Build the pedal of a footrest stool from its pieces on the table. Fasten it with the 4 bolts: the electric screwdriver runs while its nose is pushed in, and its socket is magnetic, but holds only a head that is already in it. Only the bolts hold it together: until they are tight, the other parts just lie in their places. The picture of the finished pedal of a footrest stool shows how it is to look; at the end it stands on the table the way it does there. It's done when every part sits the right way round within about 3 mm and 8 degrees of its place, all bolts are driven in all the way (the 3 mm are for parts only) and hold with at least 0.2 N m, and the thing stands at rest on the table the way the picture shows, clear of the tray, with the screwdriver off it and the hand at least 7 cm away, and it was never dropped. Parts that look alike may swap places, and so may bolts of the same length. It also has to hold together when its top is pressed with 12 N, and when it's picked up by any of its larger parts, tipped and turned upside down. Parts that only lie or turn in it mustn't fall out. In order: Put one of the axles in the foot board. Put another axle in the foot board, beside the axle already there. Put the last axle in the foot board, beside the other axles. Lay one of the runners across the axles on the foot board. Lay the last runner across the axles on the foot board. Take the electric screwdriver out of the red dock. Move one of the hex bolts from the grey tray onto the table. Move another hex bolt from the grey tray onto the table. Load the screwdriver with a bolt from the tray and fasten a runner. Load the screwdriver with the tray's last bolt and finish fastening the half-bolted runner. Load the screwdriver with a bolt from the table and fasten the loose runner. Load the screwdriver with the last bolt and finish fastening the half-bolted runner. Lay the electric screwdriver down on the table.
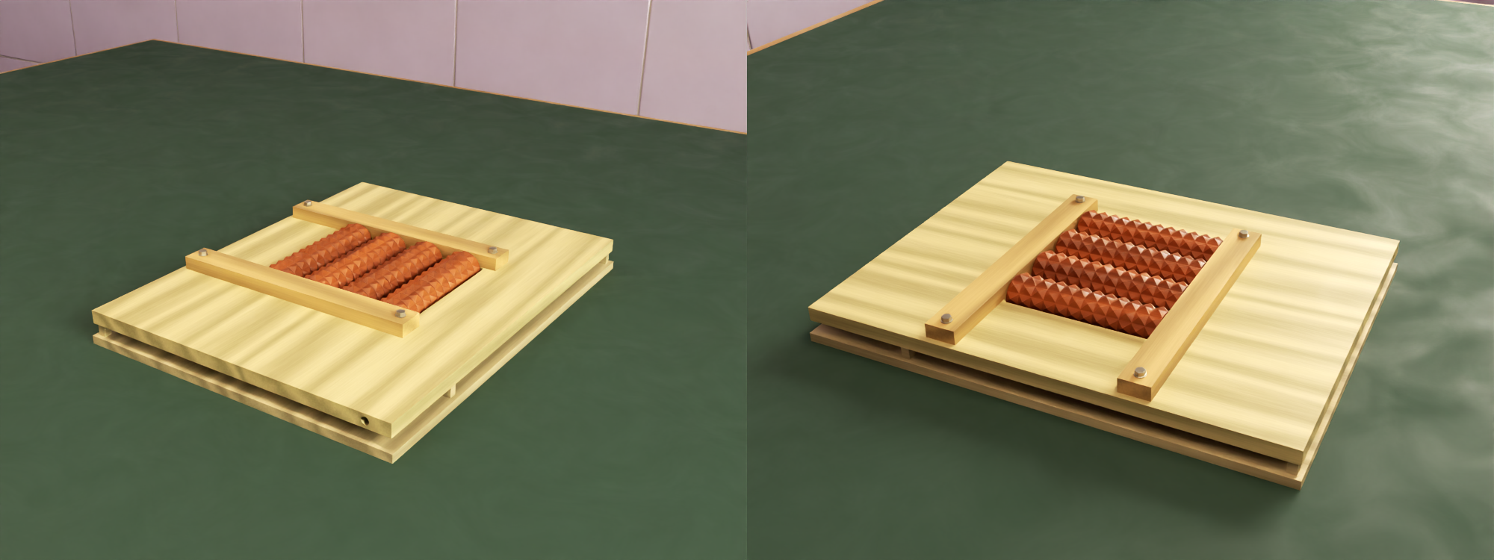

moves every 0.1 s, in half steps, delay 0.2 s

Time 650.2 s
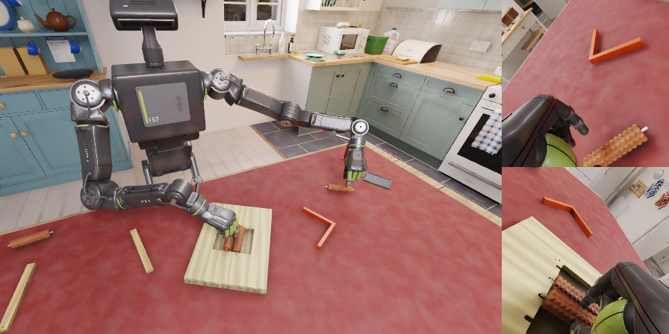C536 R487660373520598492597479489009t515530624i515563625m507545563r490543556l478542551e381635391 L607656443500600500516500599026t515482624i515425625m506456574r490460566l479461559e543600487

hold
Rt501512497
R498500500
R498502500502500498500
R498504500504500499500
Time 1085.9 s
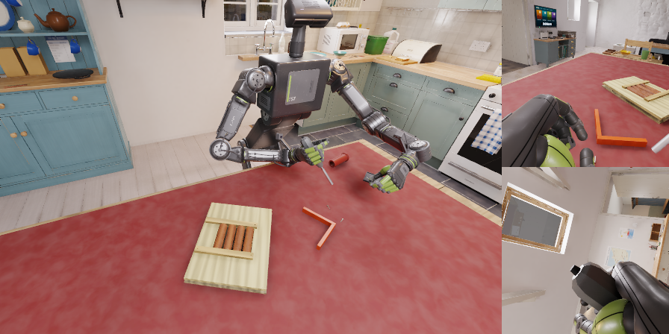C536 R570603432574435484469487406000t516540622i517568624m506543577r490538574l478536571e471633463 L612635412429570509533522592003t517466606i519440608m506456574r490460566l479461559e649616503

hold
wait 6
B500499500
B500498500
B500497500
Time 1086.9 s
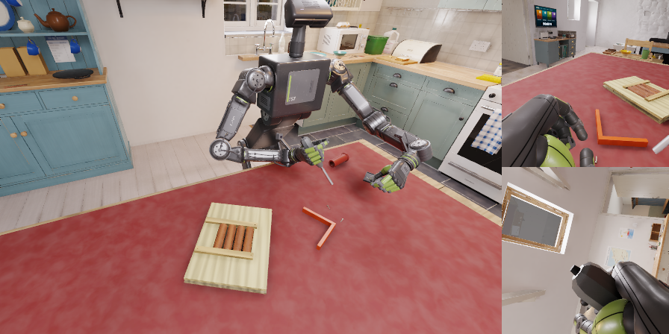C536 R570603432574435484469487406000t516540622i517568624m506543577r490538574l478536571e471633463 L612635412429570509533522592003t517466606i519440608m506456574r490460566l479461559e649616503

B500496500
B500495500
B500494500
B500493500
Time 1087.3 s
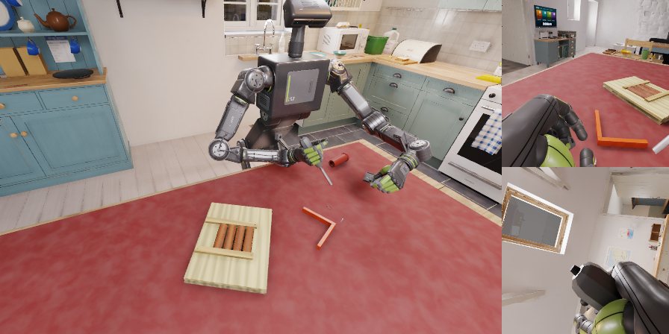C536 R569603432574435484469487406000t516540622i517568624m506543577r490538574l478536571e470633463 L611635411429570509533522592003t517466606i519440608m506456574r490460566l479461559e648616503

B500492500
B500492500
B500491500
B500491500
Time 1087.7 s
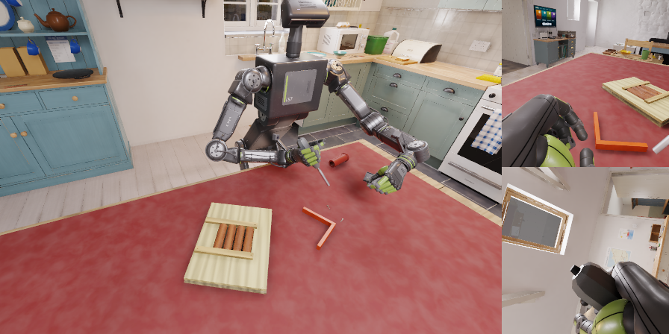C536 R566603430574435484469487406000t516540622i517568624m506543577r490538574l478536571e468633462 L608635410429570509533522592003t517466606i519440608m506456574r490460566l479461559e645616501

B500490500
B500490499
B500490500
B500490500
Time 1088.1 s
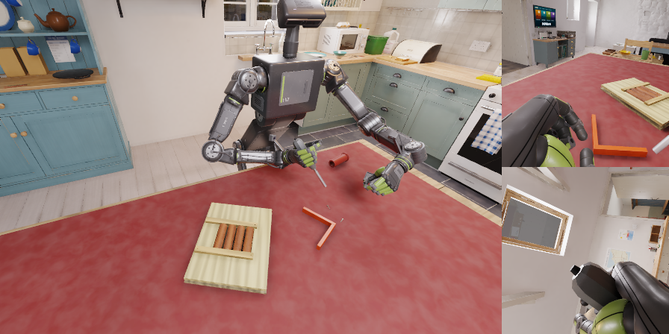C536 R562603429574435484469487406000t516540622i517568624m506543577r490538574l478536571e464633460 L604635408429570509533522592003t517466606i519440608m506456574r490460566l479461559e642616500

B500489500
B500489500
B500490500
B500490500
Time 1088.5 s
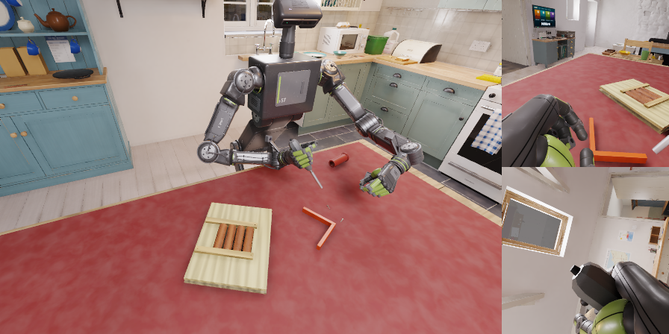C536 R558603427574435484469487406000t516540622i517568624m506543577r490538574l478536571e460633458 L600635406429570509533522592003t517466606i519440608m506456574r490460566l479461559e638616498

B500490500
B500491500
B500491499
B499492499
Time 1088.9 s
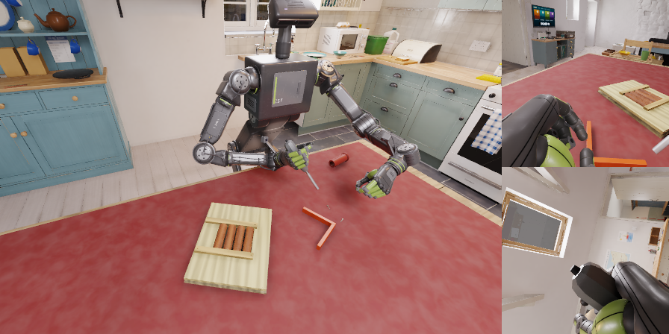C536 R554603425574435484469487406000t516540622i517568624m506543577r490538574l478536571e456633456 L596635404429570509533522592003t517466606i519440608m506456574r490460566l479461559e634616496

B499493500
B500493500
B500494500
B500495500
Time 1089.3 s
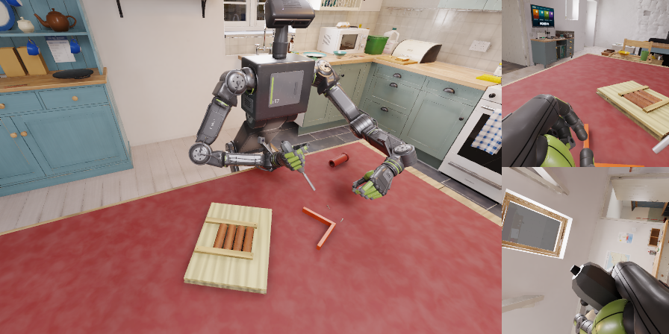C536 R551603423574435484469487406000t516540622i517568624m506543577r490538574l478536571e452633455 L592634403429570509533522592003t517466606i519440608m506456574r490460566l479461559e630616494

B500496500
B500497500
B500498500
hold
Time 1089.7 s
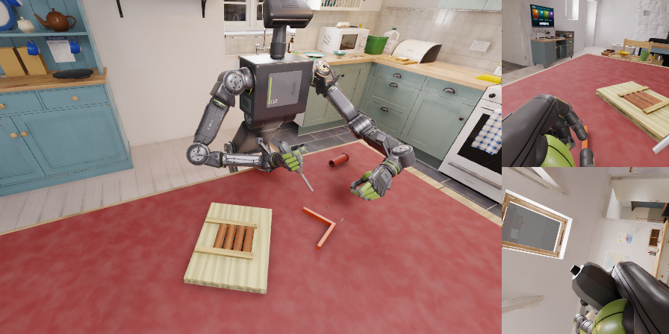C536 R549603422574435484469487406000t516540622i517568624m506543577r490538574l478536571e450633454 L590635402429570509533521592003t517466606i519440608m506456574r490460566l479461559e628616493

R500498502
hold
hold
hold
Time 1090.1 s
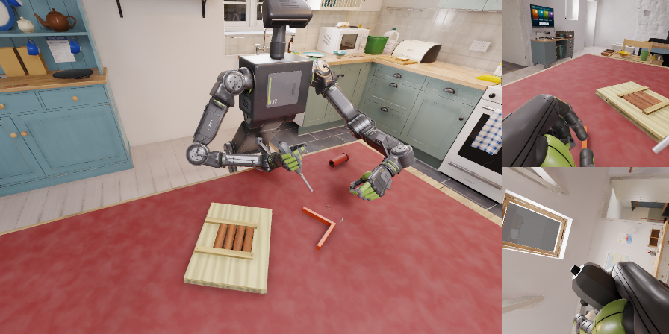C536 R548603422574435484469487406000t516540622i517568624m506543577r490538574l478536571e450633453 L590635402429570509533522592003t517466606i519440608m506456574r490460566l479461559e628616493

hold
hold
hold
hold
hold
hold
R500498502
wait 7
B500501500
B500502500
B500503500
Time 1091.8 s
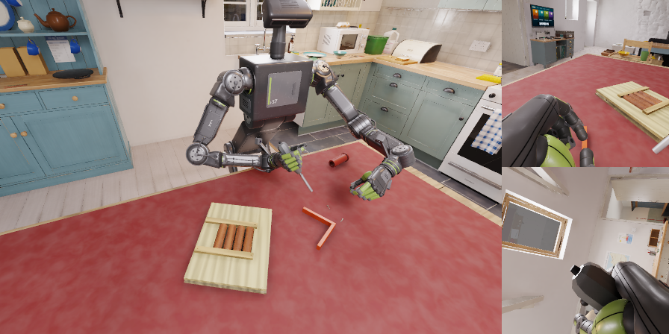C536 R548603422574435484469487406000t516540622i517568624m506543577r490538574l478536571e450633453 L590635402429570509533522592003t517466606i519440608m506456574r490460566l479461559e628616493

B500503500
B500503500
B500503500
B500504500
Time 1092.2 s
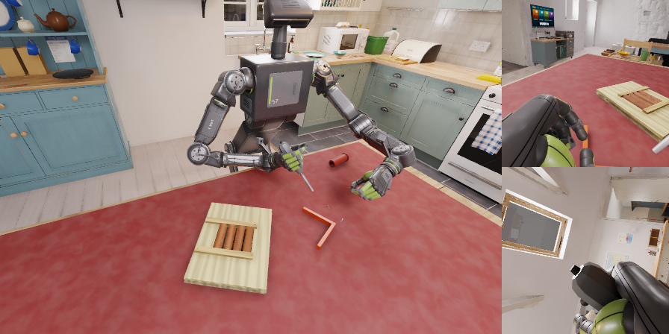C536 R549603423574435484469487406000t516540622i517568624m506543577r490538574l478536571e450633454 L591635402429570509533522592003t517466606i519440608m506456574r490460566l479461559e629616493

B500504500
B500504500
B500503500
B501503500
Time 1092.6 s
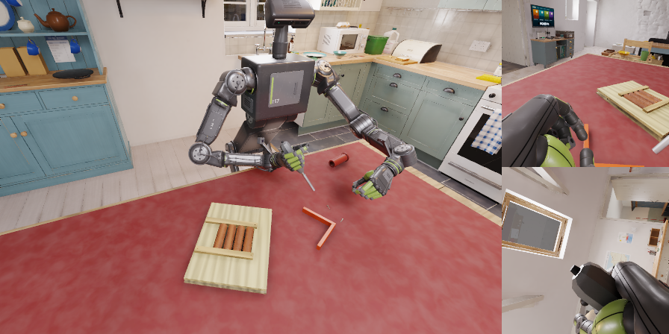C536 R551603423574435484469487406000t516540622i517568624m506543577r490538574l478536571e452633455 L593635403429570509533522592003t517466606i519440608m506456574r490460566l479461559e630616494

B501504500
B500505501
B500505501
B500504500
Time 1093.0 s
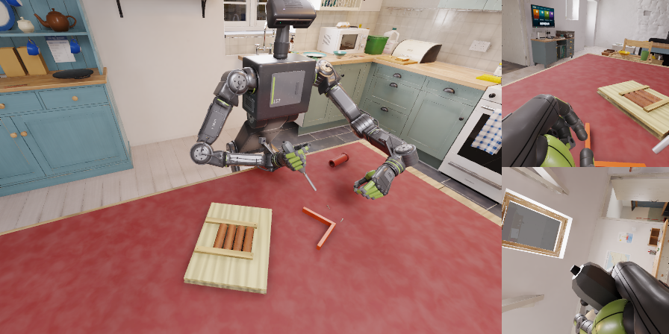C536 R552603424574435484469487406000t516540622i517568624m506543577r490538574l478536571e453633455 L594635403429570509533521592003t517466606i519440608m506456574r490460566l479461559e632616494

B500504500
R498496502500500500500 B500504500
R500496502 B500505500
B500506500
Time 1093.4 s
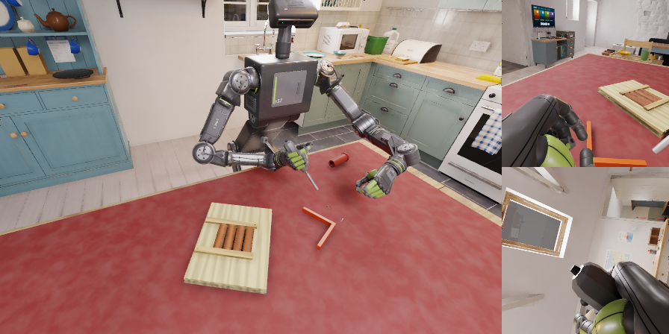C536 R554603425574435484469487406000t516540622i517568624m506543577r490538574l478536571e455633456 L596635404429570509533522592003t517466606i519440608m506456574r490460566l479461559e633616496

B500505500
B500504500
B500505500
B500506500
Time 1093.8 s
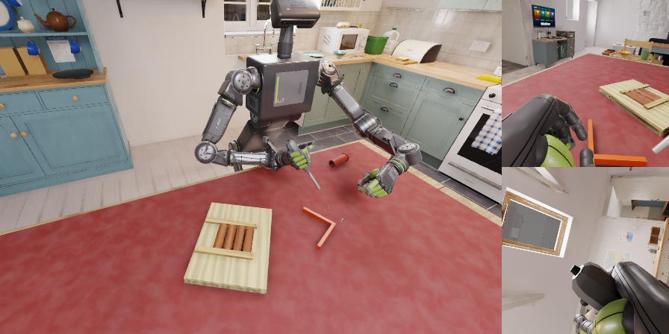C536 R557603426574435484469487406000t516540622i517568624m506543577r490538574l478536571e457633457 L599635405429570509533522592003t517466606i519440608m506456574r490460566l479461559e635616496

B500505500
B500505500
B500506500
B500506500
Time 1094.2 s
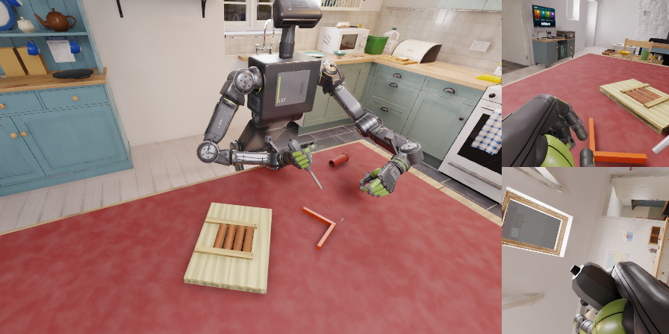C536 R559603427574435484469487406000t516540622i517568624m506543577r490538574l478536571e459633458 L600635406429570509533522592003t517466606i519440608m506456574r490460566l479461559e637616497

B500505500
B500505500
B500505500
B500505500
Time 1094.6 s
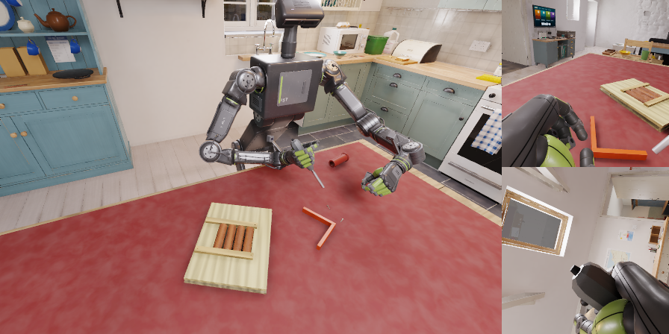C536 R561603428574435484469487406000t516540622i517568624m506543577r490538574l478536571e462633459 L603635407429570509533522592003t517466606i519440608m506456574r490460566l479461559e640616498

B500505500
B500505501
B500498500
hold
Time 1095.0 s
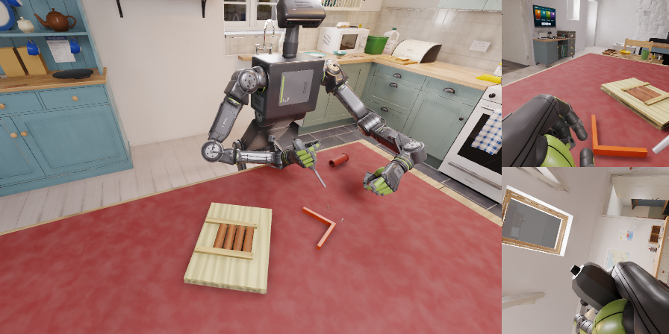C536 R562603429574435484469487406000t516540622i517568624m506543577r490538574l478536571e464633460 L604635408429570509533522592003t517466606i519440608m506456574r490460566l479461559e642616499

hold
hold
hold
hold
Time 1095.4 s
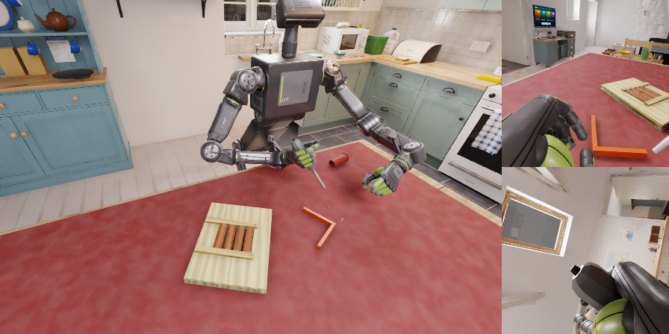C536 R561603428574435484469487406000t516540622i517568624m506543577r490538574l478536571e463633460 L603635408429570509533521592003t517466606i519440608m506456574r490460566l479461559e641616499

hold
hold
hold
hold
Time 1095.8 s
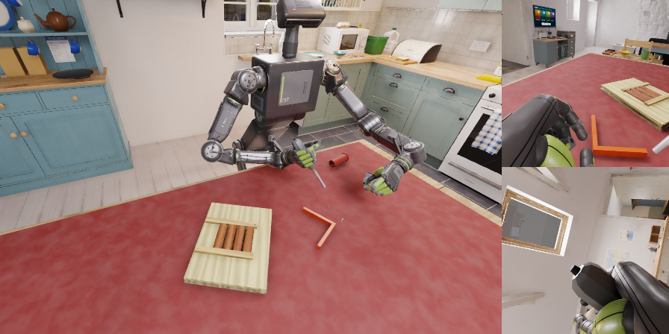C536 R562603429574435484469487406000t516540622i517568624m506543577r490538574l478536571e463633460 L604635408429570509533522592003t517466606i519440608m506456574r490460566l479461559e641616499

hold
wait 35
B500498500
B500497500
B500496500
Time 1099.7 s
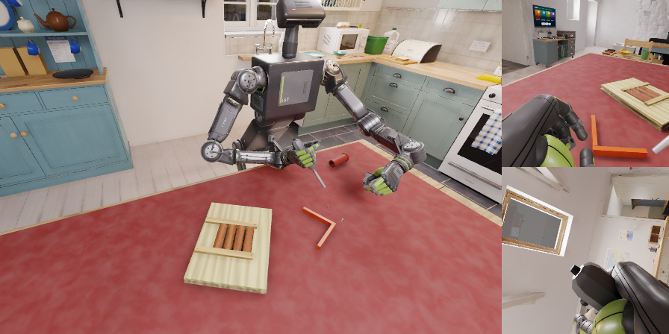C536 R562603428574435484469487406000t516540622i517568624m506543577r490538574l478536571e463633460 L604635408429570509533522592003t517466606i519440608m506456574r490460566l479461559e641616499

B500496500
B500495500
B500494500
B500492500
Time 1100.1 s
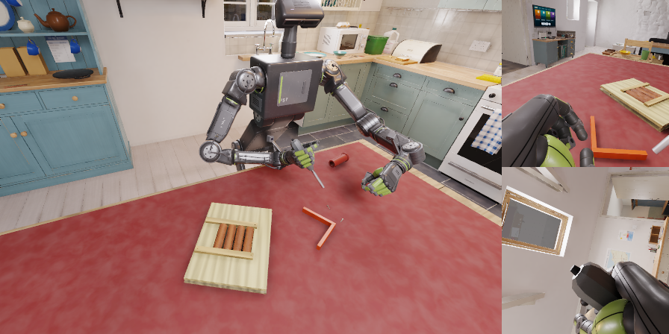C536 R560603428574435484469487406000t516540622i517568624m506543577r490538574l478536571e462633459 L602635407429570509533521592003t517466606i519440608m506456574r490460566l479461559e640616499

B500492500
B500492500
B500491500
B500490500
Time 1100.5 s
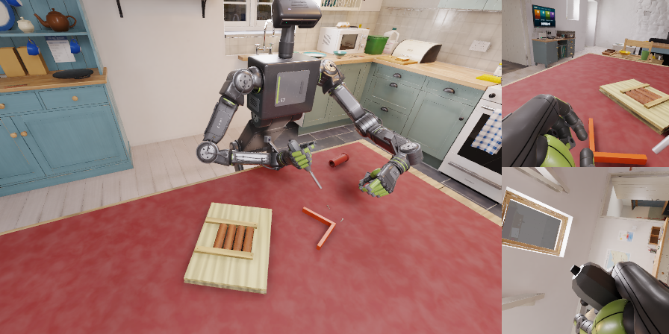C536 R557603426574435484469487406000t516540622i517568624m506543577r490538574l478536571e459633458 L599635406429570509533521592003t517466606i519440608m506456574r490460566l479461559e637616497

B500490500
B499490500
B499490500
B500489500
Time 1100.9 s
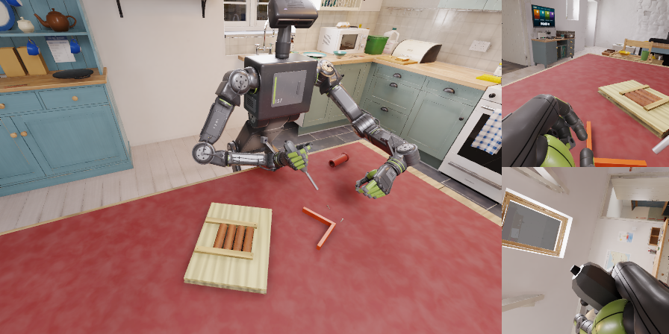C536 R553603424574435484469487406000t516540622i517568624m506543577r490538574l478536571e455633456 L595635404429570509533521592003t517466606i519440608m506456574r490460566l479461559e633616495

B500489500
B500490500
B500490500
B500490500
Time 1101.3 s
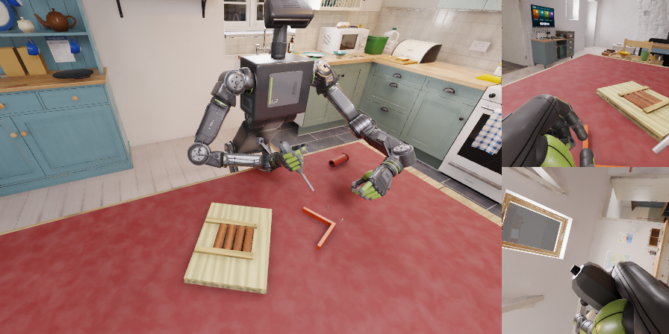C536 R549603423574435484469487406000t516540622i517568624m506543577r490538574l478536571e451633454 L591635402429570509533521592003t517466606i519440608m506456574r490460566l479461559e629616494

B500490500
B500491500
B500492500
B500493500
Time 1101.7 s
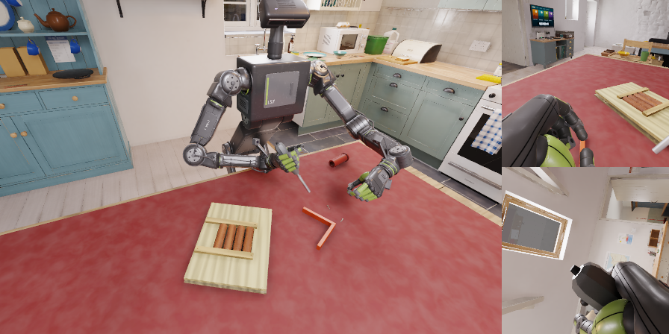C536 R545603421574435484469487406000t516540622i517568624m506543577r490538574l478536571e447633452 L587635400429570509533522592003t517466606i519440608m506456574r490460566l479461559e625616492

B500493500
B500493500
B500494499
B500496499
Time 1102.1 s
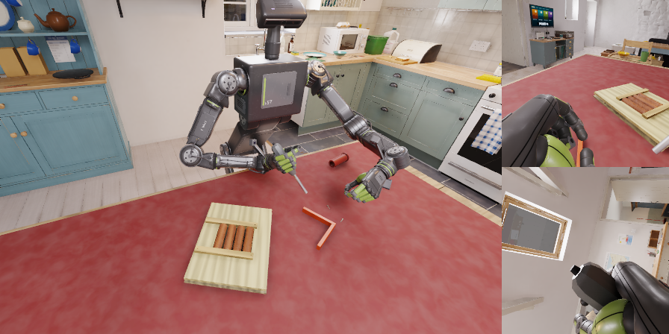C536 R543603419574435484469487406000t516540622i517568624m506543577r490538574l478536571e444633451 L585635399429570509533522592003t517466606i519440608m506456574r490460566l479461559e622616490

B500497500
B500498501
hold
R500498502
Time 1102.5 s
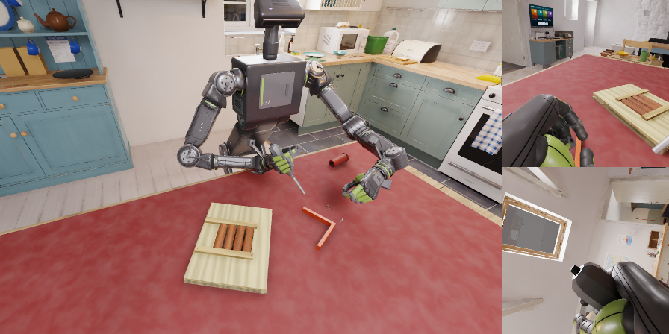C536 R540603418574435484469487406000t516540622i517568624m506543577r490538574l478536571e442633450 L582635398429570509533521592003t517466606i519440608m506456574r490460566l479461559e620616489

hold
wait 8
R500498502
hold
hold
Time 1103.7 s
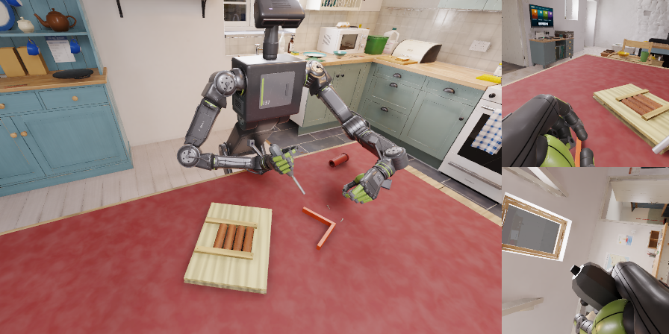C536 R540603418574435484469487406000t516540622i517568624m506543577r490538574l478536571e442633450 L583635398429570509533522592003t517466606i519440608m506456574r490460566l479461559e620616489

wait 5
B500501500
B500502500
B500503500
B500503501
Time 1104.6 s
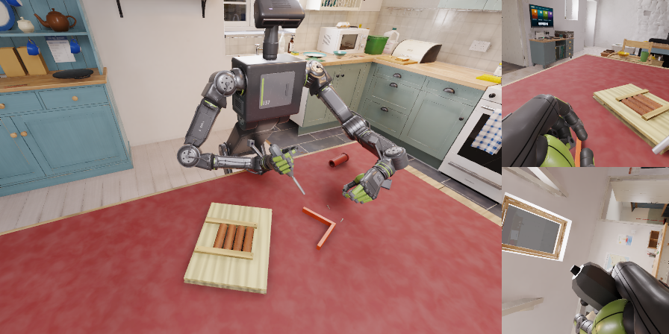C536 R540604418574435484469487406000t516540622i517568624m506543577r490538574l478536571e442633450 L583635398429570509533521592003t517466606i519440608m506456574r490460566l479461559e620616489

B500503501
B500503500
B500503500
B500504500
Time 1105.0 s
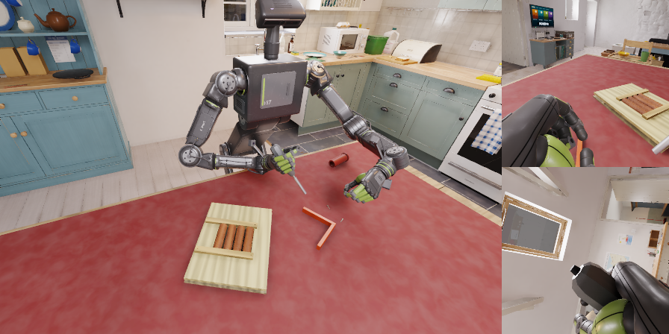C536 R542603419574435484469487406000t516540622i517568624m506543577r490538574l478536571e443633450 L584635399429570509533522592003t517466606i519440608m506456574r490460566l479461559e621616490

B500504500
B500503500
B500503500
B500504500
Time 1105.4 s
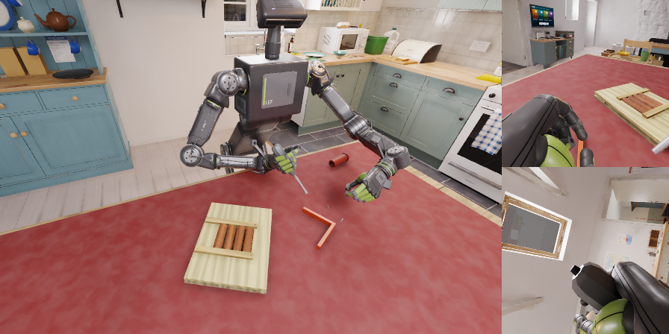C536 R543604420574435484469487406000t516540622i517568624m506543577r490538574l478536571e444633451 L585635399429570509533522592003t517466606i519440608m506456574r490460566l479461559e623616491

B500504500
B500504500
B500504500
B500505500
